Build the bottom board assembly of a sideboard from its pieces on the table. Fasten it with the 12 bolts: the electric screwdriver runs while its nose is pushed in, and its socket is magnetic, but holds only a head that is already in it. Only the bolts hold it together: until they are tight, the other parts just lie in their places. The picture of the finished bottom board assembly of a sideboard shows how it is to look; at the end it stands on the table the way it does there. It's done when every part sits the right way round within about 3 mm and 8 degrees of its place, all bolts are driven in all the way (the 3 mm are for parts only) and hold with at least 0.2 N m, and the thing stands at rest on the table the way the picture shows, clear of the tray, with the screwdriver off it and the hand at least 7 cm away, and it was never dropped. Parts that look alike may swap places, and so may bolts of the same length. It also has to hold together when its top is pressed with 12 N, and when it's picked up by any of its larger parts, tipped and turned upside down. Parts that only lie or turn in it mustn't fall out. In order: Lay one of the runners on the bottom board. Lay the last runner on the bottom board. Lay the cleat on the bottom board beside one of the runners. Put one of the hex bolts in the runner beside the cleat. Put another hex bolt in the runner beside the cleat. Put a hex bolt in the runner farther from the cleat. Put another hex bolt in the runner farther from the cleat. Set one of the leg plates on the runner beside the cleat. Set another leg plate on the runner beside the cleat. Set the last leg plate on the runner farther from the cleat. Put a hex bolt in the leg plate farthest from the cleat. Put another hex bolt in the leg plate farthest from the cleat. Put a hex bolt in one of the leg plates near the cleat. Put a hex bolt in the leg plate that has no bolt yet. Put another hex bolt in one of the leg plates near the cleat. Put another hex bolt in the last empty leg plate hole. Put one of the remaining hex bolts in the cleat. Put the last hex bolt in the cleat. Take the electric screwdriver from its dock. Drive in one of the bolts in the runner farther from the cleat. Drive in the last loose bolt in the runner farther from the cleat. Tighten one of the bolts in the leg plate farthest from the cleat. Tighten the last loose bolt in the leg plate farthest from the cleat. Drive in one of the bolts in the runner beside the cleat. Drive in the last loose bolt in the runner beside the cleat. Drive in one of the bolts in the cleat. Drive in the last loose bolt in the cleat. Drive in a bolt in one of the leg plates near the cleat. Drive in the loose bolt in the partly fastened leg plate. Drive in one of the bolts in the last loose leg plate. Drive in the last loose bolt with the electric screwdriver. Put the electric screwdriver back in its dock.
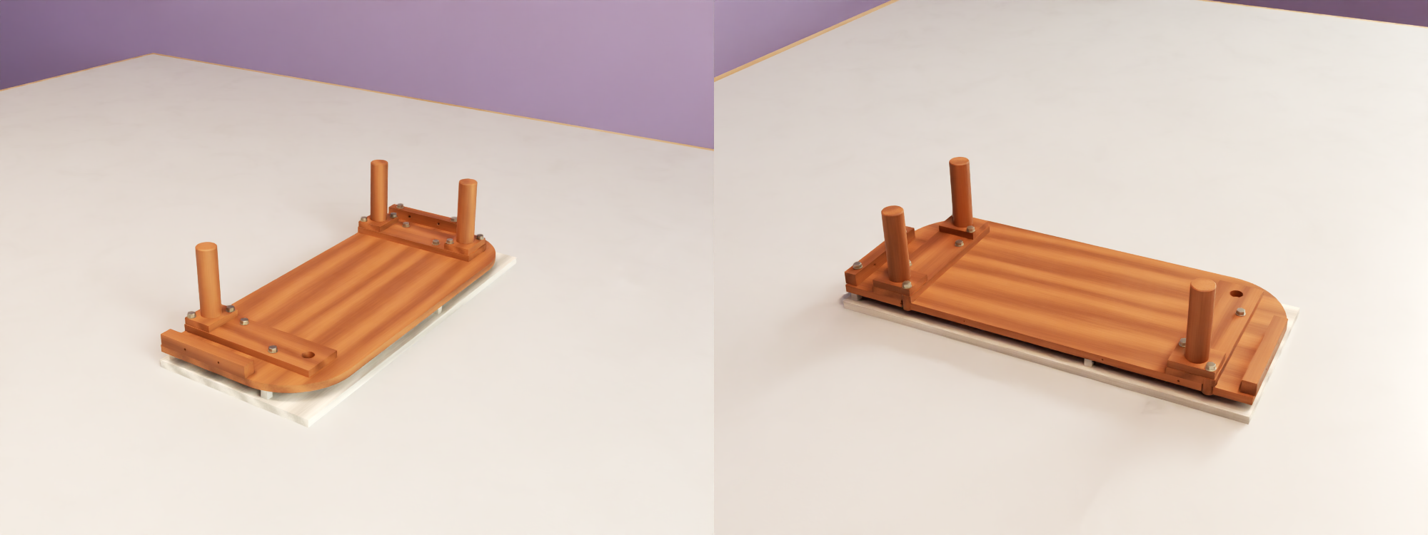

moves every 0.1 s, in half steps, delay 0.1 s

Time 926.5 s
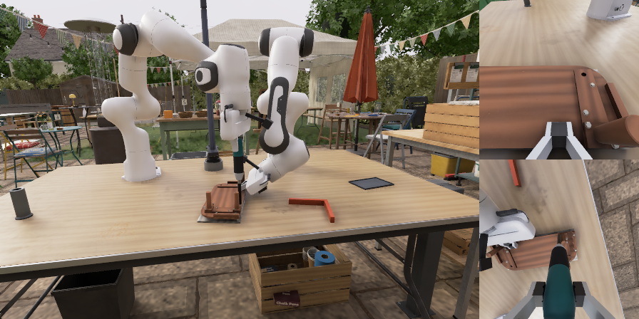C515 R499537435502600500471500404032e414444510 L500584478415552510513500599000e551447514

hold
hold
hold
hold
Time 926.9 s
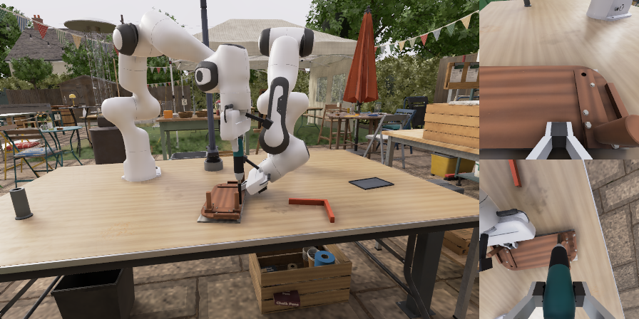C515 R499537435502600500471501404032e414444509 L500584478415552510513500599000e551447514

hold
hold
hold
hold
